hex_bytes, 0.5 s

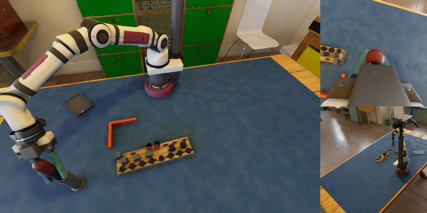R -329 470 125, 18 87 -47, -94 0 -35, 31. Camera 614, -2 77 64, 100 3 0

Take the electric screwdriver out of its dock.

9EA7EE4BE7FF7EA800FFB
